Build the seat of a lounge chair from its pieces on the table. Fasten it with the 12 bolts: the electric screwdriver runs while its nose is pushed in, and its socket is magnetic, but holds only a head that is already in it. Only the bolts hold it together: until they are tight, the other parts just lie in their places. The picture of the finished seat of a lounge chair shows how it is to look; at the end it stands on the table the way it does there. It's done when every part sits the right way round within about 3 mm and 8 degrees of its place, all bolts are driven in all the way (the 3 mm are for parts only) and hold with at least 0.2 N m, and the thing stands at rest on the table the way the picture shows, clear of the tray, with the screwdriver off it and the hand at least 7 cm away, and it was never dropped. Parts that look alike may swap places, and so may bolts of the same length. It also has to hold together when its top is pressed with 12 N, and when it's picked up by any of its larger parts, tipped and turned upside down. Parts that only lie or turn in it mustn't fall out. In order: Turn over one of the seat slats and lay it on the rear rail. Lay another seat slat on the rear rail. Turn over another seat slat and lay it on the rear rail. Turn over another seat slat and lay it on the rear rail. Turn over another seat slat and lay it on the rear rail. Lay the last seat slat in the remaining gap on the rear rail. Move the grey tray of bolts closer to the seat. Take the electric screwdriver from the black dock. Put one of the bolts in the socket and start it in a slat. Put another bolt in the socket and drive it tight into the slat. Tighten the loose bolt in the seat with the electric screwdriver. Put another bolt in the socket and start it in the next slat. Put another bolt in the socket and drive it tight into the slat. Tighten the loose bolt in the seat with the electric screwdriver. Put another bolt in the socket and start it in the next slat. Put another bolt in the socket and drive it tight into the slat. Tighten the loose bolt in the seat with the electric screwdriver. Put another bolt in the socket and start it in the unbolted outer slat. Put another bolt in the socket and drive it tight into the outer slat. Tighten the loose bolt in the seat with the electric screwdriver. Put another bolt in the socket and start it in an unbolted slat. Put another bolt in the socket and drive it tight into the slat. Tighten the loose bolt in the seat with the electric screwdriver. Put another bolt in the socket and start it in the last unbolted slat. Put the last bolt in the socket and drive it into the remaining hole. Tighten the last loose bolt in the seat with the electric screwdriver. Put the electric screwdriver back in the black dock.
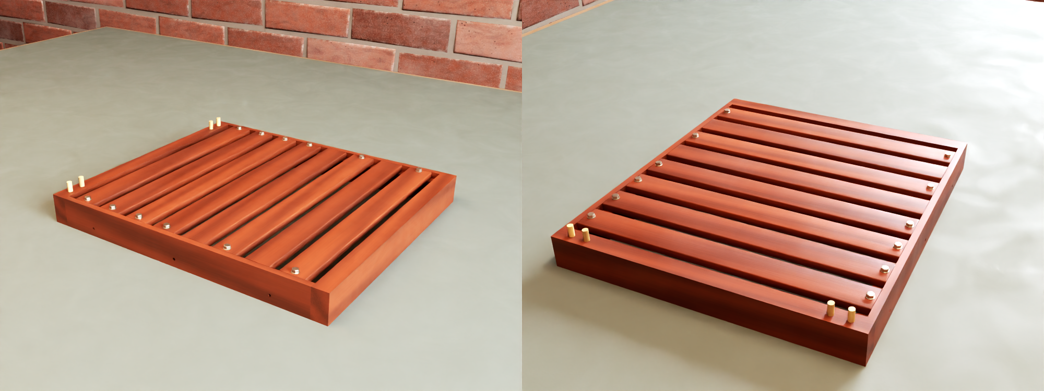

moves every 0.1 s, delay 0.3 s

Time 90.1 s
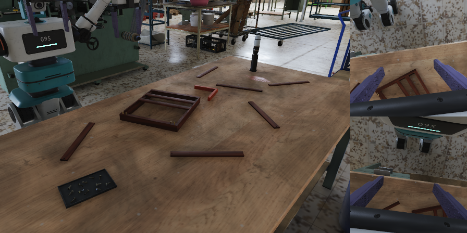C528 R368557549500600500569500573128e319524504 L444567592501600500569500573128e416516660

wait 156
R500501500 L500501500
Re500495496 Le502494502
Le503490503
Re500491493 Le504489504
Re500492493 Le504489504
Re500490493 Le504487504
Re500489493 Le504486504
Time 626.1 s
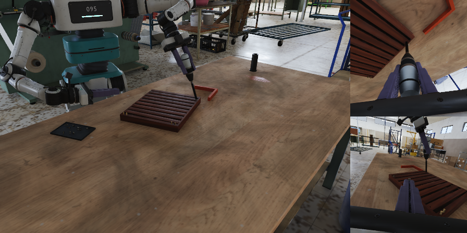C528 R440616525586510550550500413001e320600535 L520599542545580459583480552037e521531637

L488480504499495503500
L483477506499491506500
L475476510499486509500
L468478513499481512500
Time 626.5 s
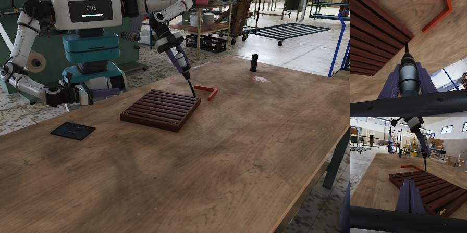C528 R440616525586510550550500413001e321599535 L516597544551575458581475554037e520530635

L463484516500477514500e493484477
L460490518500475515500
L459499520500474514500
L460507521501474512500
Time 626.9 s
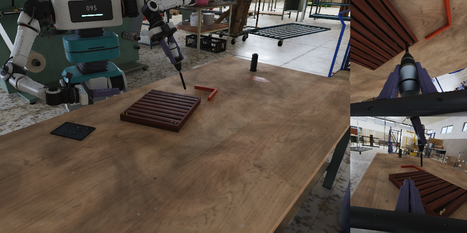C528 R440616525586511550550500413001e321599535 L505587548548581467571487570037e519525630

L464514520502477510500
L469518517502481509500
L477518513501485507500
L484516510501490504500e497503491
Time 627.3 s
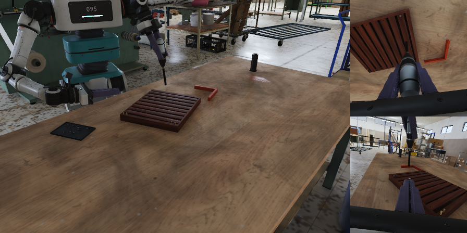C528 R440616525586511550550500413001e320600535 L488586557540590484541498591037e516521619

L491511506501495502500
L496505502500498501500
L499502500
hold
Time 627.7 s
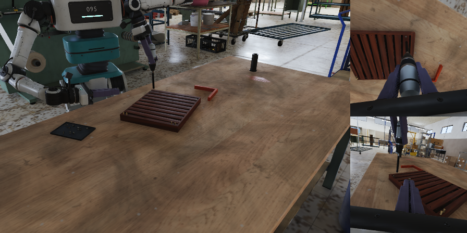C528 R440616525586511550550500413001e320600535 L478594562534594494519499598037e514523612

hold
hold
hold
hold
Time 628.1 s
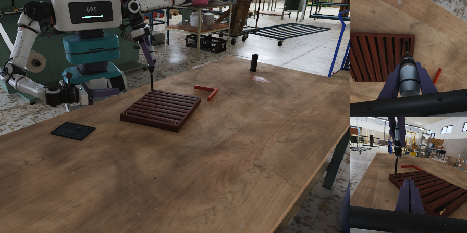C528 R440616525586511550550500413001e320600535 L477596563533594495517499598037e514524612

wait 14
L498498501
L497498501
L495499500
L495500500
L496500501
L498500501
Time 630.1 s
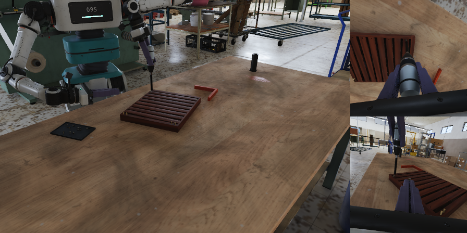C528 R440616525586511550550500413001e320601535 L476596563533594495517499598037e514524611

L499500500
L500501500
L500501500
L500501500
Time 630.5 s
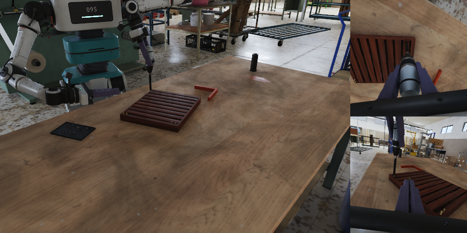C528 R440616525586511550550500413001e320601535 L475596563533594495517499598037e513524610

L500501500
L500502500
L500502500
L500503500
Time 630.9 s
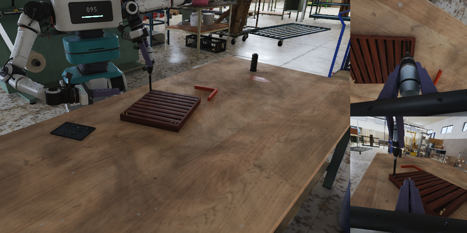C528 R440616525586511550550500413001e320601535 L475597563533594495517499598037e513524610

L500504500
L500504500
L500504501
L500504501
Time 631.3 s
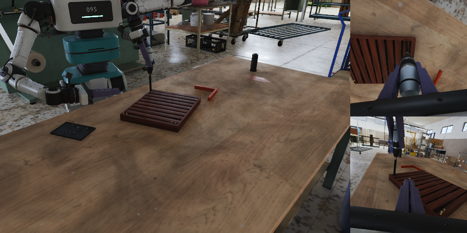C528 R440616525586511550550500413001e320600535 L475597563533594495517499598037e513525610

L500502500
L500501500
L500499500
L500498501
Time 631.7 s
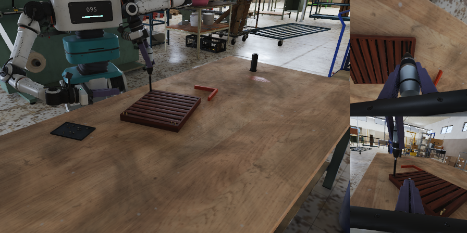C528 R440616525586511550550500413001e320601535 L475598563533594494517500598037e513525610

hold
hold
hold
hold
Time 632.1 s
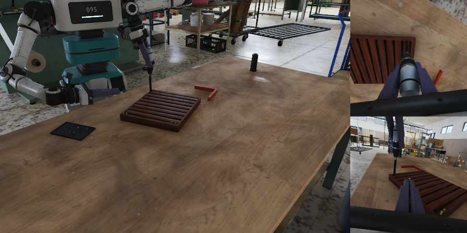C528 R440616525586511550550500413001e320601535 L475598563533594495517500598037e513525610

hold
hold
hold
hold
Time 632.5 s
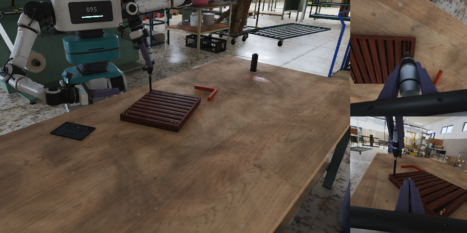C528 R440616525586511550550500413001e320601535 L475598563533594494517500598037e513525610

hold
hold
hold
L500500500
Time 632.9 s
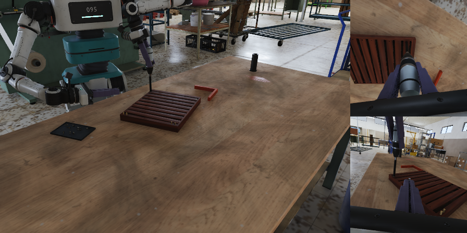C528 R440616525586511550550500413001e320601535 L475598563533594494517500598037e513525610

L500502500
L500505500
R500500500 L500506500
L500505500
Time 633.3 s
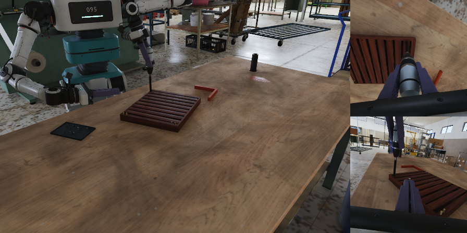C528 R440616525586511550550500413001e320601535 L475598563533594494517500598037e513525610

L500505500
hold
hold
hold
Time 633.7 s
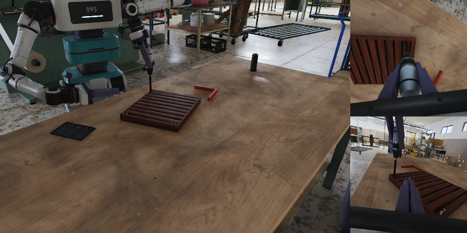C528 R440616525586511550550500413001e320600535 L475599563533594495517499598037e513525610

L500504500
hold
L500504500
hold
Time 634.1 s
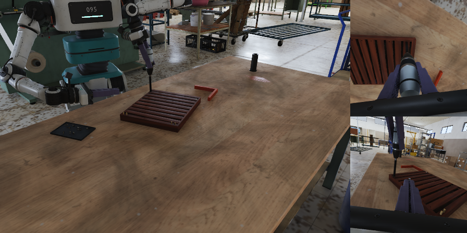C528 R440616525586511550550500413001e320601535 L475599563533594495517499598037e513526609

L500505500
hold
hold
hold
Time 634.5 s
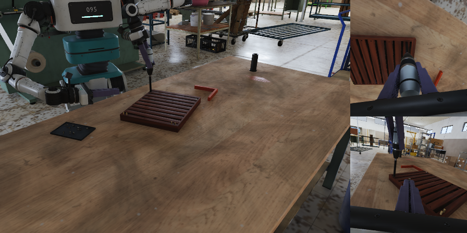C528 R440616525586511550550500413001e320601535 L475599563533594495517499598037e513526609

hold
hold
L501504500
hold
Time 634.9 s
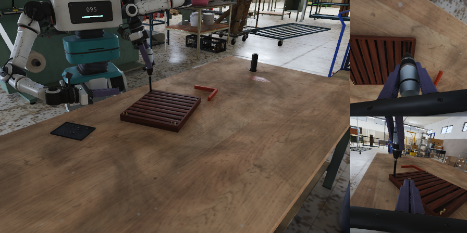C528 R440616525586511550550500413001e320600535 L475599563534594495517499598037e513526609

hold
L500504500
hold
hold
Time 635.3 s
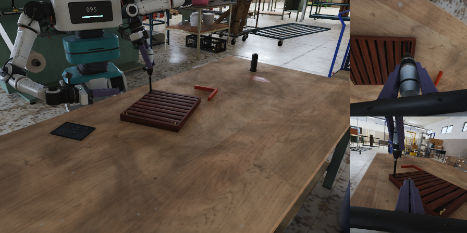C528 R440616525586511550550500413001e320601535 L475599563533594495517499598037e513526610

hold
hold
hold
hold
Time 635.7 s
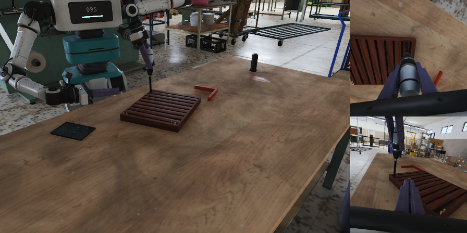C528 R440616525586511550550500413001e320600535 L475599563533594495517499599037e513526609

hold
hold
hold
hold
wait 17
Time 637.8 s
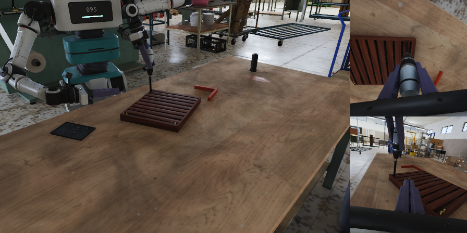C528 R440616525586511550550500413001e320600535 L475599563533594495517499598037e513526609

hold
hold
hold
hold
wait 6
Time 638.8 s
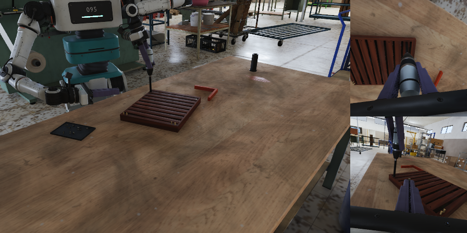C528 R440616525586511550550500413001e320600535 L475599563533594495517499598037e513526609

hold
hold
hold
hold
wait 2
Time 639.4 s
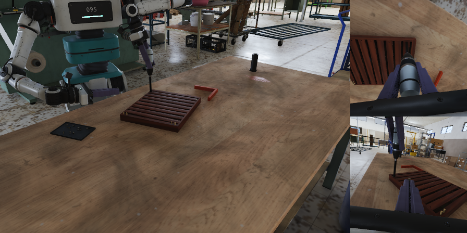C528 R440616525586511550550500413001e320600535 L475599563533594495517499598037e513526609

hold
hold
hold
hold
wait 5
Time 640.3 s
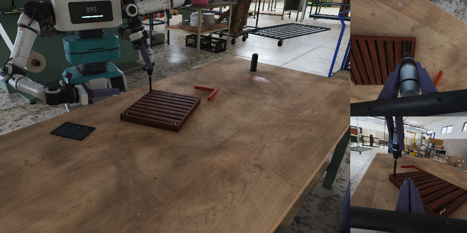C528 R440616525586511550550500413001e320600535 L475599563533594495517499598037e513526609

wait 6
L501503500
L501502500
L500501498501500500500
L500500496503500500500
L500499492506500500500
L500500489509500500500
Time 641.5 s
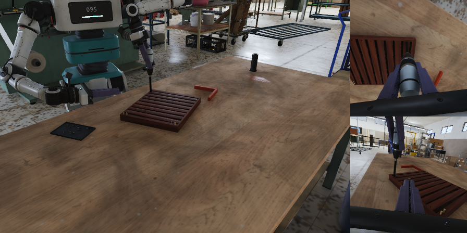C528 R440616525586511550550500413001e320600535 L475599563533594495517499598037e513526610

L501502485513500499500
L501503481515500499500e479494468
L500504481516501499500e475490467
L500504482515501499500e473492469
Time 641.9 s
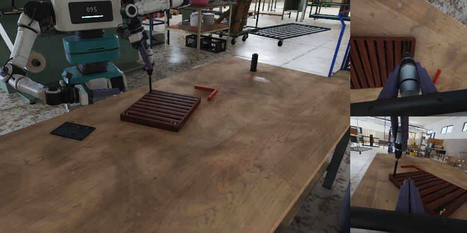C528 R440616525586511550550500413001e320601535 L475599560533594504517490598037e511525604

L500502485512501499500e476495475
L500498488509501500500e481495482
L499492491504501500500
L496488493501502501500e492488496
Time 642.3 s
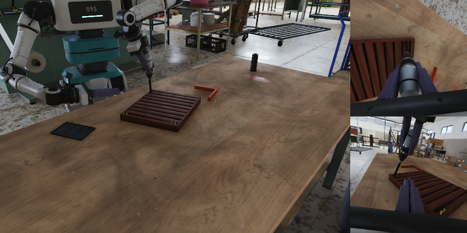C528 R440616525586511550550500413001e320600535 L475600551533590529517464592037e500523590

L491484491498506503500e493481500
L486480488495510504500
L479478485493515506500
L475477482491519507500
